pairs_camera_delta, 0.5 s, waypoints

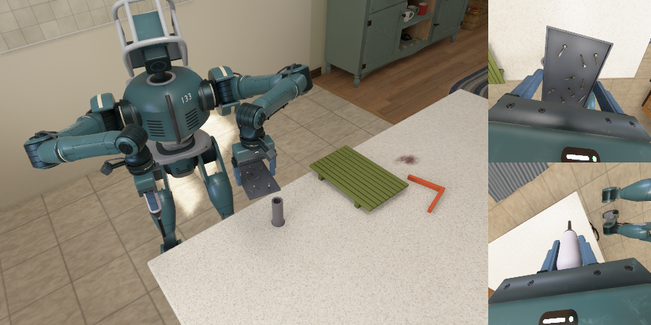R -251 105 1018, 8 77 64, -33 -58 74, 33. L 34 39 1092, 8 77 64, -94 27 -21, 96. Base. Camera 1010, -9 -77 -64

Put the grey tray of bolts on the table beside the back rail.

R: position x=+0 y=-1 z=+0 rotation rx=-0.1 ry=+0.0 rz=+0.0 grip=-33 | L: position x=+0 y=-3 z=-2 rotation rx=-0.1 ry=-0.1 rz=-0.1 grip=-10 | base forward=+0 left=+0 turn_left=+2.0
